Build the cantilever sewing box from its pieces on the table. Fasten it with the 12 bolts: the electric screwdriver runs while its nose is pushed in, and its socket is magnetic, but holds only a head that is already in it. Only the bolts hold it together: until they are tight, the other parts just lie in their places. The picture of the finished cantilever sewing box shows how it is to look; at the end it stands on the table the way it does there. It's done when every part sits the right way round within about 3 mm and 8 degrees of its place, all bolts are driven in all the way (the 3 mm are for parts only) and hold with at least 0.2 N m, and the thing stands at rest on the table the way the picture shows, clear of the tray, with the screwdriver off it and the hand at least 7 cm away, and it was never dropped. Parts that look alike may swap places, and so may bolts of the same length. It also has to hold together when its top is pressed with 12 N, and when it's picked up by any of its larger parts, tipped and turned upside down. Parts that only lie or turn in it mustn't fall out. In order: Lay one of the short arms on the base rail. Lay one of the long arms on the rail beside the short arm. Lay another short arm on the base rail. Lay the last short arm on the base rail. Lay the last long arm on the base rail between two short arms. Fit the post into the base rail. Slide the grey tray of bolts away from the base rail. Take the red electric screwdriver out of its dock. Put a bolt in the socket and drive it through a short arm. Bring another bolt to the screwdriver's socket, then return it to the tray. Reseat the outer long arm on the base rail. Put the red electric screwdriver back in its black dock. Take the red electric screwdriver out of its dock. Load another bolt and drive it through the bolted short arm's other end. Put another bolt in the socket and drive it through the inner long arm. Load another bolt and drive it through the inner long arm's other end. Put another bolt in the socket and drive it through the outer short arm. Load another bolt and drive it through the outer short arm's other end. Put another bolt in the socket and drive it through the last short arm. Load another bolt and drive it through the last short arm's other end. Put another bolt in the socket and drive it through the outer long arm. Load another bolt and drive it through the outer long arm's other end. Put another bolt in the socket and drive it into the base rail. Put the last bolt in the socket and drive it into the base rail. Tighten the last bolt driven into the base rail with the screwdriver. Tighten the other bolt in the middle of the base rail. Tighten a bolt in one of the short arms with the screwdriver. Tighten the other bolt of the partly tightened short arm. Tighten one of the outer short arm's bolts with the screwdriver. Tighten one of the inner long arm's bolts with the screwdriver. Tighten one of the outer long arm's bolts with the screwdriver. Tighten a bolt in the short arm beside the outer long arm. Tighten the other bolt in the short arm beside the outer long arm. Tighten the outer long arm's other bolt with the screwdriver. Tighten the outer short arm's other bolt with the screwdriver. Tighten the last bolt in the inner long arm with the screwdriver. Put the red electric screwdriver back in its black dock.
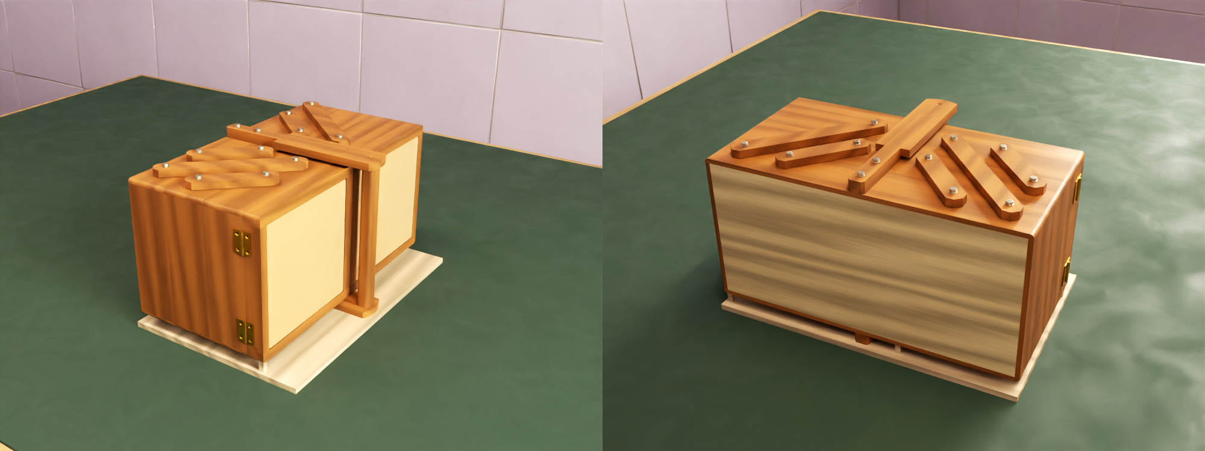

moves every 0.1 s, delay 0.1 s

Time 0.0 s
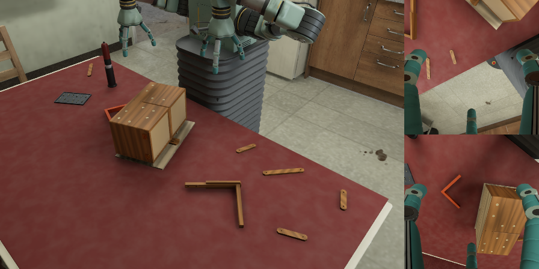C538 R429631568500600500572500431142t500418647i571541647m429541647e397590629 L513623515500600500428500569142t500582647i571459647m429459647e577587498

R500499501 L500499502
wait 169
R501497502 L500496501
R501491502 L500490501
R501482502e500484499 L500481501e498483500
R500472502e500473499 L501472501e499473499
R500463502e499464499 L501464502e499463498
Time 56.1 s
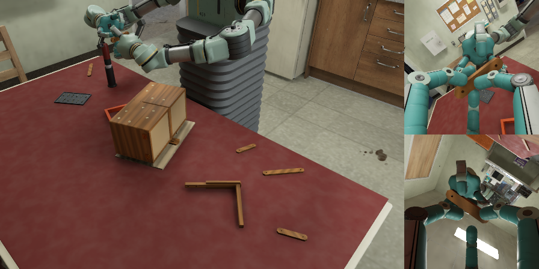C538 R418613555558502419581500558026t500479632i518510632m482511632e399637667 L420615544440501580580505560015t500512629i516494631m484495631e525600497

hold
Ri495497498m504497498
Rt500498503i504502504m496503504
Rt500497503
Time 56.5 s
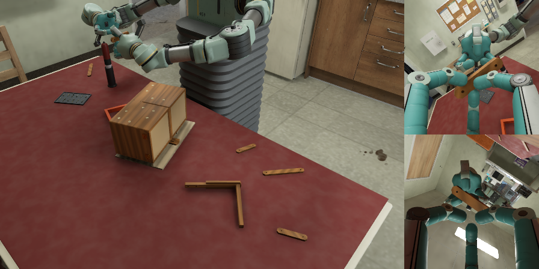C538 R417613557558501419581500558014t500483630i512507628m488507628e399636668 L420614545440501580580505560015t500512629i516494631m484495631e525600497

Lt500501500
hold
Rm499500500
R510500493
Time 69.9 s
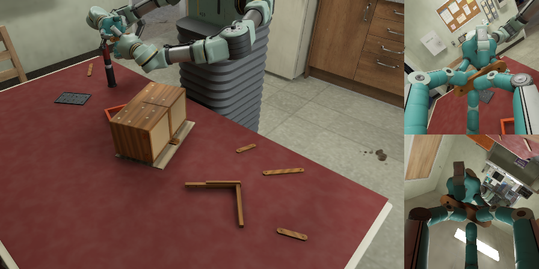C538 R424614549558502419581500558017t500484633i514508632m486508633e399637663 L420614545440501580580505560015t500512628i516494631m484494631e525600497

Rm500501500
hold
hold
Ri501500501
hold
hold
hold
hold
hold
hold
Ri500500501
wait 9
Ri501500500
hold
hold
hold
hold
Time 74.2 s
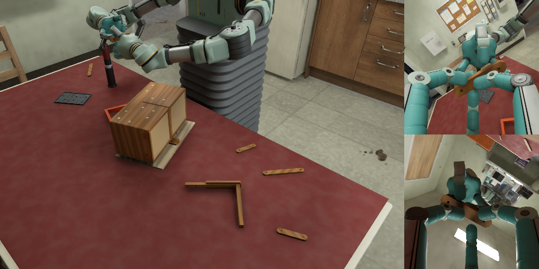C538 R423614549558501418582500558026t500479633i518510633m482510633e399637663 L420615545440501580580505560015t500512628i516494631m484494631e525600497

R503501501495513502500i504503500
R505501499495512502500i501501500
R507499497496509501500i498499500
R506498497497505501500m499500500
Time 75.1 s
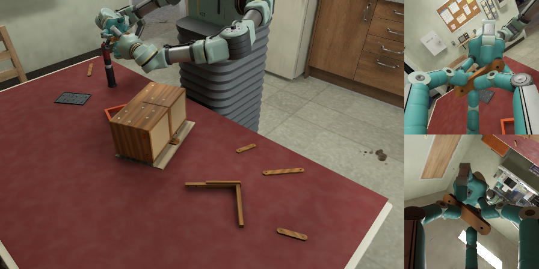C538 R424615548546497411589505545033t500475633i521512633m479512632e400639667 L420615545440501580580505560015t500512629i516494631m484494631e525600497

R502499499t500502499i498499499m502499499
Rt500504498i495497497m505497497
Rt500506497i492495495m508495495
Rt500506497i492495495m508495495
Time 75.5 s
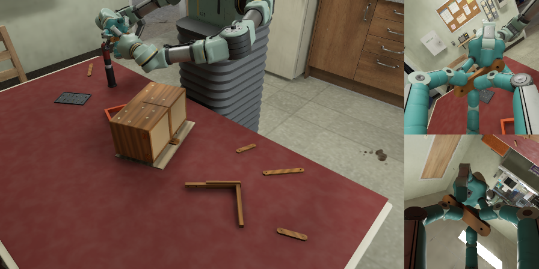C538 R424615548546497411589505545025t500479632i517510631m483510631e400639667 L420614545440501580580505560015t500512629i516494631m484494631e525600497

Rt500505498i494496497m507496497 Lm507501496
Ri494497497 Li493501496
Ri494498498
hold
Rt500501500
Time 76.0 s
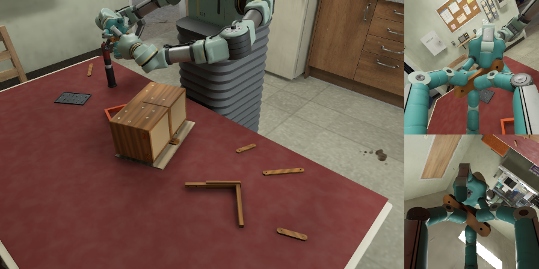C538 R424615548546497411589505545017t500484629i515507630m485507630e400639667 L420614544440501580580505560015t500513629i516494631m484494631e525600497

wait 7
R502498500
R503498500
hold
R502498500
hold
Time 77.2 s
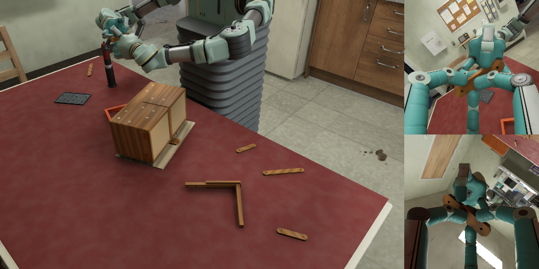C538 R425615548545497411589505545017t500485629i515507630m485507630e400639667 L420614545440501580580505560015t500513629i516494631m484494631e525600497

R501499501
hold
hold
hold
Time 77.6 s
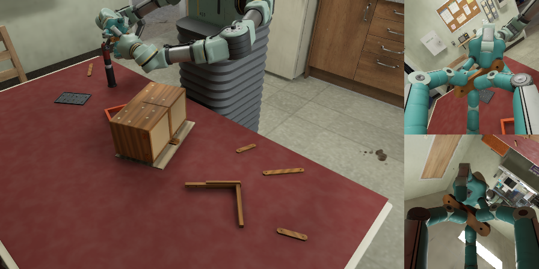C538 R425615548546497411589505545016t500485629i515507630m485507630e400639667 L420614545440501580580505560015t500513629i516494631m484494631e525600497

hold
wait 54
Lt500501500i494500497m506500497
R501498500 Lt500504502i498498499m502498499
L502499500t500510503i503495501m496495501
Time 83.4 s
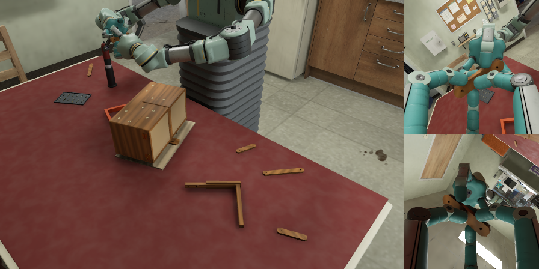C538 R424615548546497411589505545016t500485629i515507630m485507630e400639667 L420614545440501580580505560015t500513629i516494631m484494631e525600497

L503499499t500506503i502496502m498496502
L506499496t500508502i506494502m493494502
L511499492m495496501
R502499500 L519498485t500504500i503498500m497498500
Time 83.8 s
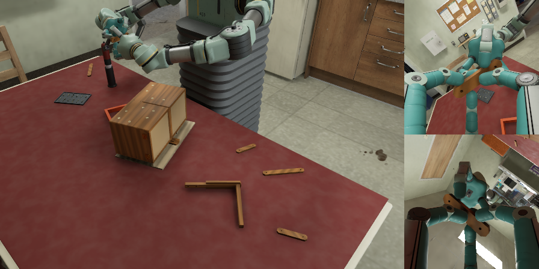C538 R424615548546497411589505545016t500485629i515506630m485506630e400639667 L420615544440501580580505560029t500522633i520489633m480489633e525600497

R504500500501499501500 L527498477
R507503498501497505500 L537498468
R511506495501495510500 L544498461
R515511492501492516500 L548498460498501501500
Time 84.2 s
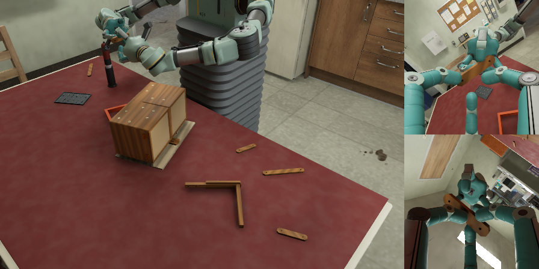C538 R425615548547499412588507547016t500485629i515506630m485506630e400639667 L428614537440501580580505560034t500525632i521487633m478487633e531600495

R518514490501490520500 L547499464495502503500
R521517490502488522500 L540500473490504506500
R522518489502488524500 L531501483485506509500
R521518490502488524500 L523502491481507512500
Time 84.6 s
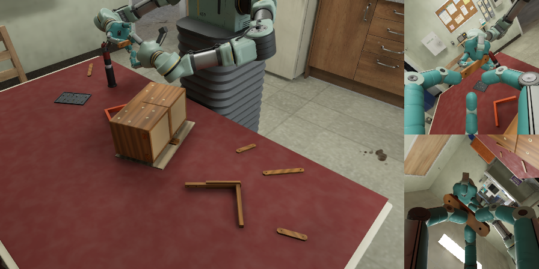C538 R431621544556512418579525557016t500485629i515506630m485506630e398636660 L442615525442504581581513557034t500525632i521487633m478487633e544598492

R520518491502488524500 L519503496479508513500
R518518492502488524500 L518503498478509514500
R517517492502488525500 L519503499478509514500
R517516492502488525500 L519503499478510514500
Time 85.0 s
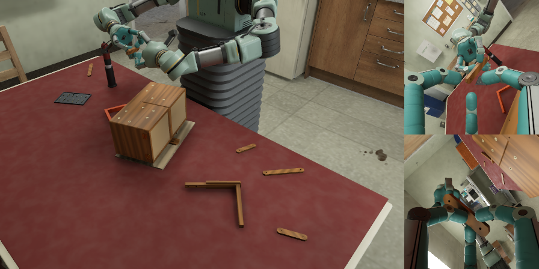C538 R436627542560526424565539565016t500485629i515506630m485506630e396632655 L447616524447513584582533547034t500525632i521487633m478487633e546596492

R516516492502488525500 L519504498479510513500
R514516493502488525500 L519504498479511513500
R513516493502488524500 L518504497479511513500
R512516494502488524500 L519503497479512514500
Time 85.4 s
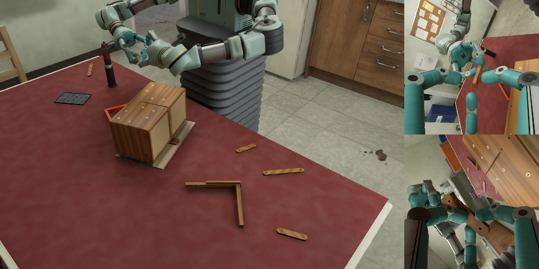C538 R441633539560545434542553574016t500485629i515506630m485506630e394624645 L453618523453526585579555527034t500525632i521487633m478487633e548593491

R511517494502488524500 L519504497479512514500
R510517494502488525500 L519504496479513514500
R509517494502488525500 L519504496480513513500
R508517494502488525500 L519503495480514513500
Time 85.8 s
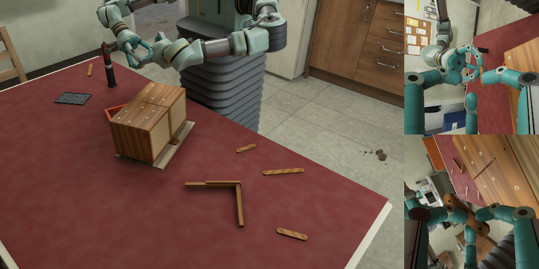C538 R444638537555559441522558579016t500485629i515506630m485506630e393620639 L458620522458536584572569507034t500525632i521487633m478487633e550591491

R507517495502489525500 L519503495480514513500
R506517495503489525500 L519503494480515513500
R506517495503489525500 L519503494480515513500
R505518495503489525500 L519504494481515512500
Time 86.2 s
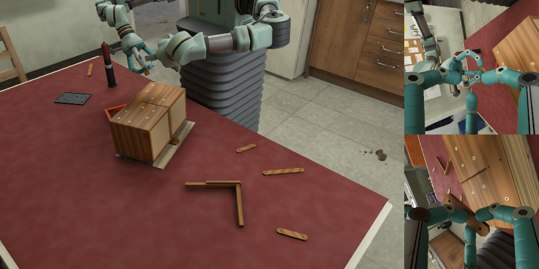C538 R445644535545573449497558581016t500485629i515506630m485506630e394613631 L463622519465547581561577482034t500525632i521487633m478487633e552589491

R500496502500501497500 L498498503502498498500
L493496505508494495500
hold
hold
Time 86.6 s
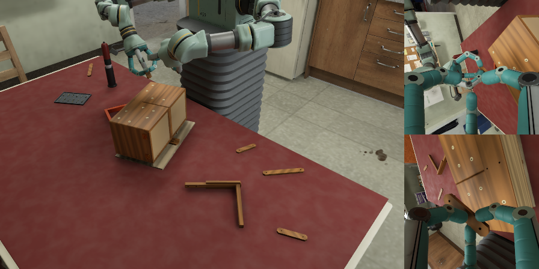C538 R446645535543576451493557582016t500485629i515506630m485506630e394610628 L465622519466549580559578478034t500525632i521487633m478487633e553588491

hold
hold
R502499501
hold
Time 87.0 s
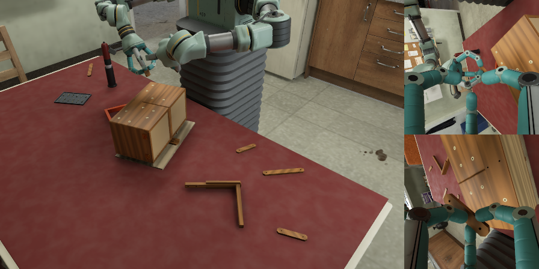C538 R445644535545574450496558582016t500485629i515506630m485506630e394612630 L464622519465547581561577481034t500525632i521487633m478487633e552589491

hold
R500499502499500500500
R500498503 L499499503500499499500
R500500503499500501500 L500499503499500500500
R501505501500497508500 L505500501494504503500
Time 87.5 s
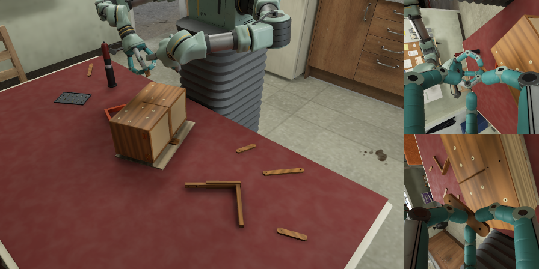C538 R445645535545574449496558581016t500485629i515506630m485506630e394612630 L464622519465547581561577482034t500525632i521487633m478487633e552589491

R502510499501494515500 L511501498488509507500
R502514496502491521500 L516502495484513510500
R502516495503490523500 L519503493482515511500
R502517495503490524500 L519504492482516512500
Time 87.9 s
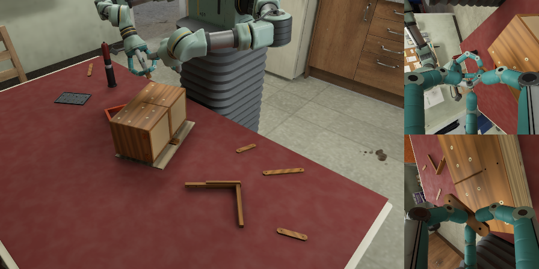C538 R445647535539579452486557581016t500485629i515506630m485506630e394609628 L466622519467552579556578472034t500525632i521487633m478487633e553587491

R502516496503491523500 L520505492482517511500
R501513497502493519500 L519505492482518511500
R501509498501495514500 L519505492482518511500
L519505492482519510500
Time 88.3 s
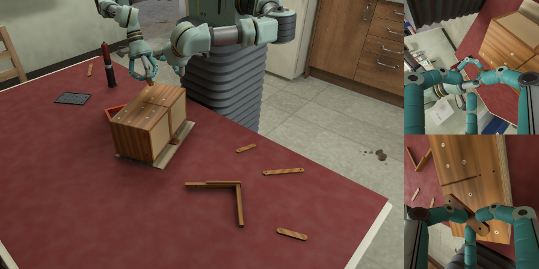C538 R445653533524587458466548581016t500485629i515506630m485506630e397603620 L472624515473562573539577449034t500525632i521487633m478487633e556585491

L519504492482519510500
L520503491482519510500
L520503491482519509500
L520504491483520509500
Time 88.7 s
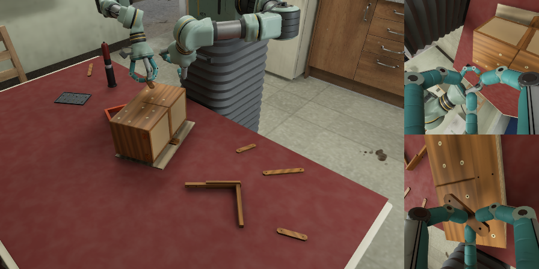C538 R445654533519589459461545580016t500485629i515506630m485506630e398602617 L477626512479572566519569430034t500525632i521487633m478487633e558582492

R500499501 L519505490483520508500
L519506490483521508500
L519505489483521507500
L520505490484521507500
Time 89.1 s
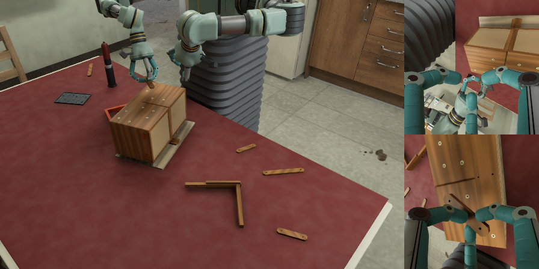C538 R445654533518589459461545580016t500485629i515506630m485506630e398602617 L483628508484581556497557418034t500525632i521487633m478487633e562580492

L519504490484521506500
L519504489484522506500
L519503488484522505500
L519504488484522504500e507489503
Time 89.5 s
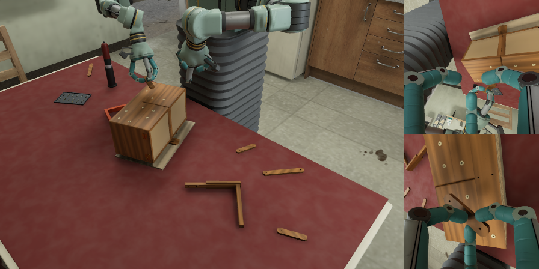C538 R445654533519589459461545580016t500485629i515506630m485506630e398602617 L489631504489588545475542413034t500525632i521487633m478487633e565577493

L519504487484522504500
L519505487484523503500
L519505487485523503500
L519505487485523502500
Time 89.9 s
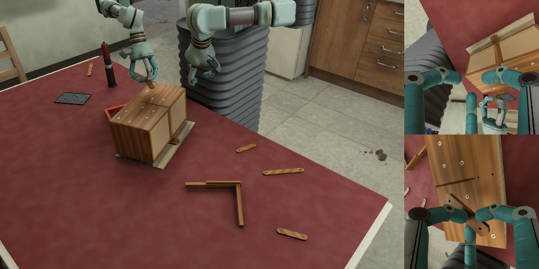C538 R445654533519589459461545580016t500485629i515506630m485506630e398602617 L495632500493594532453526415034t500525632i521487633m478487633e568574494

L518505488485523501500
L518504487485523501500
L518504487485523500500
L518504487485523500500
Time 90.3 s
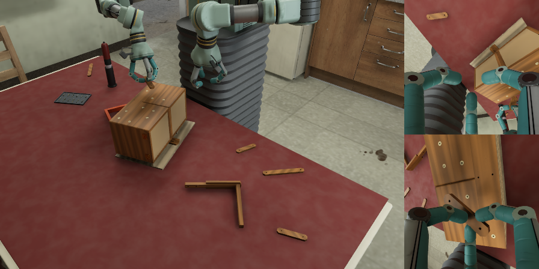C538 R445654533519589459461545580016t500485629i515506630m485506630e398602617 L500634495497598519434512426034t500525632i521487633m478487633e572573495

L517504488486521499500
L514504491489518499500
L510503494492513499500
L506501497
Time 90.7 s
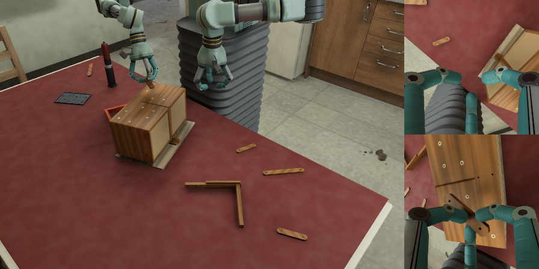C538 R445654533519589459461545580016t500485629i515506630m485506630e398602617 L505636490500600505419503442034t500525632i521487633m478487633e576572496

hold
hold
hold
hold
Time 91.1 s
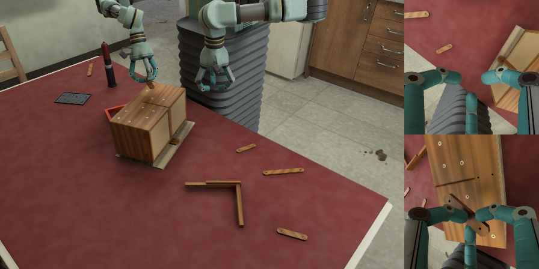C538 R445654533519589459461545580016t500485629i515506630m485506630e398602617 L507637489501600501415501447034t500525632i521487633m478487633e577572496

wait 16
R500504501500499500500
R500511500
R500521500
R499528500500498500500
R498528501
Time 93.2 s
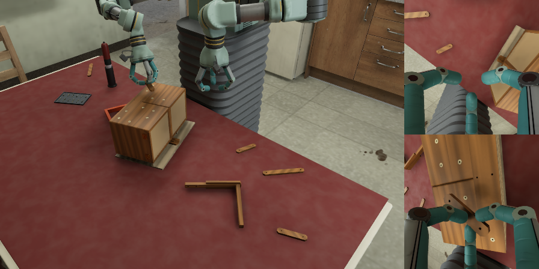C538 R445658533519589459460545580016t500485629i515506630m485506630e398603617 L507637489501600501415501447034t500525632i521487633m478487633e577572496

R498524502
R499517503
R499511503
R500506503
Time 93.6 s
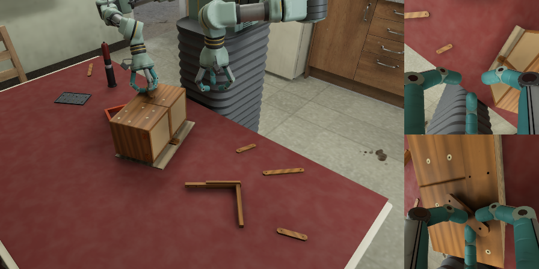C538 R445665533520589460459545580016t500485629i515506630m485506630e398608618 L507637489501600501415501447034t500525632i521487633m478487633e577572496

hold
hold
hold
hold
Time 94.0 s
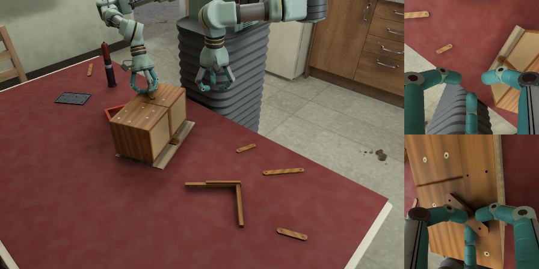C538 R445666533520589460459545580016t500485629i515506630m485506630e398609618 L507637489501600501415501447034t500525632i521487633m478487633e577572496

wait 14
R500499502500499501500
R500499502500498501500
R499498502500497500500
R499498502499497500500
hold
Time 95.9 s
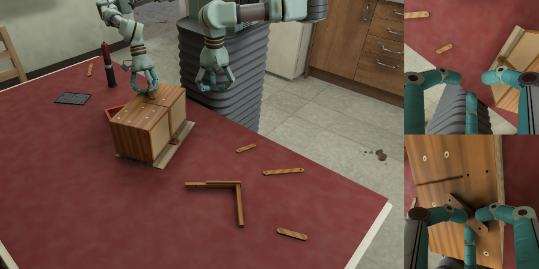C538 R445666533520590460457544579016t500485629i515506630m485506630e398609618 L507637489501600501415501447034t500525632i521487633m478487633e577572496

Ri497499498m503500498
R500499501500499500500i499500500m501500500
Rt500499500i501501500m499501500
Rt500498500i501501500m499501500
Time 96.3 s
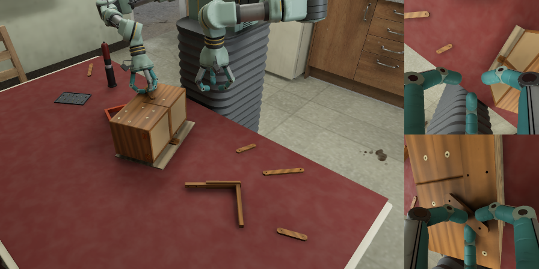C538 R444666533521589460456545578016t500485629i515506630m484506630e398609618 L507637489501600501415501447034t500525632i521487633m478487633e577572496

hold
hold
Rt500497500i502502500m497502500
hold
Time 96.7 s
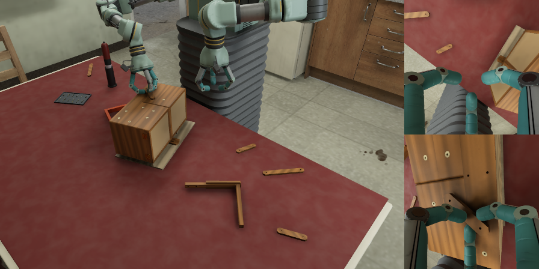C538 R444666533521589460456545578020t500483629i517507630m483506630e398609618 L507637489501600501415501447034t500525632i521487633m478487633e577572496

Rt500498500i503502500m497502500
hold
Rm499501501
hold
Rm500501501
R500499502i500501501
Rm500501501
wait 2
Ri499501501
Rm501501501
hold
Rt500498500i500502500m500501500
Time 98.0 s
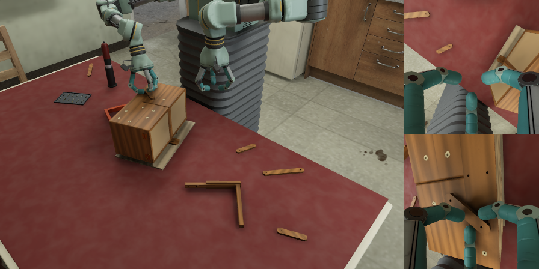C538 R444666533521589460456545578025t500480629i519509631m481508631e398609618 L507637489501600501415501447034t500525632i521487633m478487633e577572496

Ri501502500m499502500
hold
Rm498502501
hold
Ri502501501
Rt500500501
Rm498501501
hold
hold
Ri502501501
hold
hold
Rm498501501
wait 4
Rm498502501
Rt500498500i503503501m497503501
Rt500497501i504504502m496505502
Rt500497502i504505503m496506503
Rt500497502i504505504m496507504
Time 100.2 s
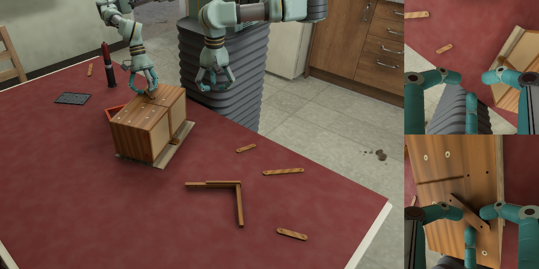C538 R444666533521589460456545578030t500477630i521510631m479509630e398609618 L507637489501600501415501447034t500525632i521487633m478487633e577572496

Ri504505504m496506504
Ri504505503m496506504
Ri504505503
Rm495506503
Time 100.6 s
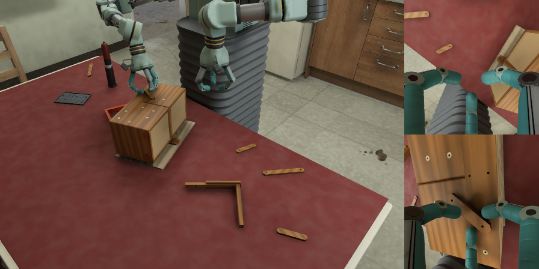C538 R444665533521589460456545578035t500474632i522513633m478512632e398608618 L507637489501600501415501447034t500525632i521487633m478487633e577572496

hold
Rm495506503
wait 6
Rm496506504
hold
hold
hold
hold
hold
Ri503503501
hold
Ri502503501
hold
hold
Ri501502501
hold
hold
Rm496507503
Ri500502501
Ri500501501
hold
Ri500501501
hold
hold
Ri499501501
Ri499500501
hold
hold
hold
Rm497507503
Ri500501500
hold
hold
hold
hold
Ri500500499
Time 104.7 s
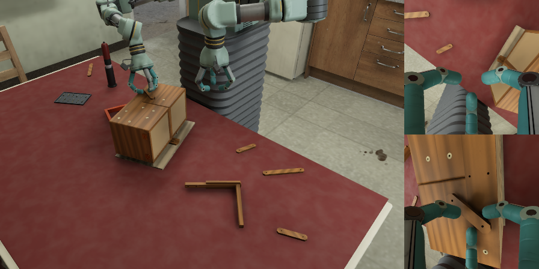C538 R444665533521589460456545578036t500474632i522513632m478513632e398608618 L507637489501600501415501447034t500525632i521487633m478487633e577572496

hold
hold
Rm497507503
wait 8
Ri500500501
Rm496508504
hold
R500502502i501500500 L500499501
R500500502 L501500500500497500500
R500495502 L503502499500494500500
R500484502 L506505496500488499500
R500473503 L509508494500483499500
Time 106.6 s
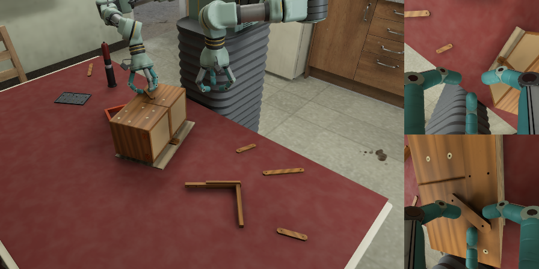C538 R444665533521590461456544578037t500474632i523513632m477515634e398608618 L507637489501600501417501444034t500525632i521487633m478487633e577572496

R501468502i499500500 L511511492499478498500
R501470501m502495498 L513513490499475498500
R501479501m503493497 L513514489499474498500
L513515489499473498500
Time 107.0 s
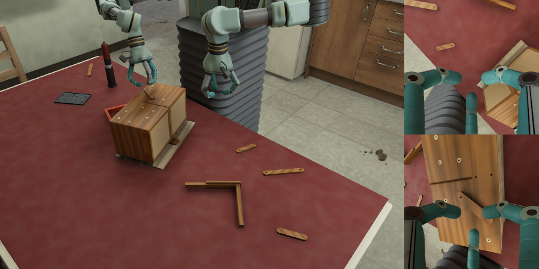C538 R444657533521589460456545578039t500474632i522513632m475518635e397603618 L510641486502600501431502428034t500525632i521487633m478487633e579574496

R500494501m502497498 L513515489499473498500
L514515489499473498500
L514514490499474498500e504507500
L515514490499474498500
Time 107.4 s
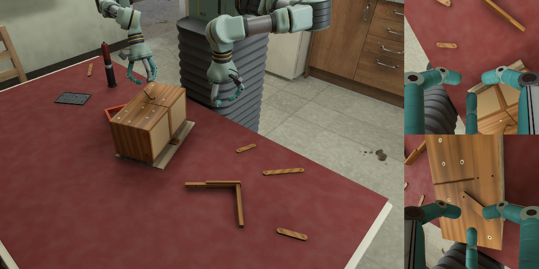C538 R444655533521589460456545578036t500474632i522513632m477513633e397602618 L514646482504600501453503412034t500525632i521487633m478487633e581577495

L515514490499474498500
L516514489499473497500
L516514490499473497500
L516514490498473497500
